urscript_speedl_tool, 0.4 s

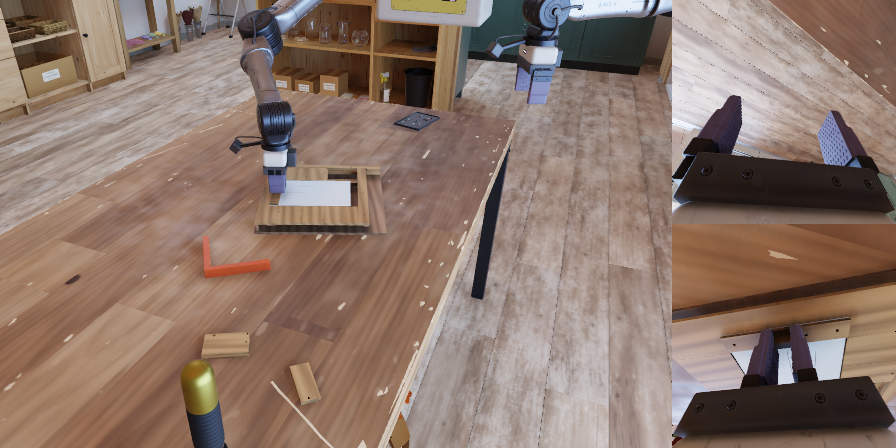R -144 600 1194, -1 100 0, 2 0 100, 17. L 429 360 1177, 0 100 0, 1 0 100, 85. Base. Camera 650, 0 51 86, 100 0 0

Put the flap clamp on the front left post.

speedl(in_tool([0.001, 0.000, 0.003, 0.00, 0.00, 0.00]), a=5) # right
rq_move(168) # right
speedl(in_tool([0.000, 0.000, 0.000, 0.00, 0.00, 0.00]), a=5) # left
rq_move(24) # left
set_base([0.000, 0.000, 0.000])
